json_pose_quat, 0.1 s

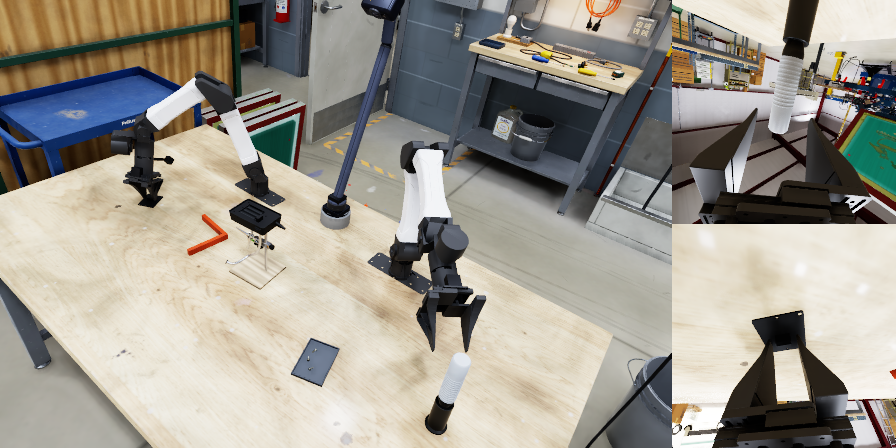R 360 -508 18, 30 16 -94, -47 88 0, 32. L 367 578 185, 73 64 -25, -66 75 0, 66. Camera 1019 725 921, -65 -46 -60, -63 77 9
{"right": {"position": [0.360, -0.508, 0.018], "rotation": [0.167, -0.241, 0.955, 0.041], "gripper": 0.032}, "left": {"position": [0.367, 0.578, 0.185], "rotation": [0.572, -0.279, 0.741, 0.213], "gripper": 0.066}}

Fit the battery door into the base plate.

{"right": {"position": [0.360, -0.508, 0.017], "rotation": [0.165, -0.240, 0.956, 0.044]}, "left": {"rotation": [0.573, -0.279, 0.741, 0.213]}}
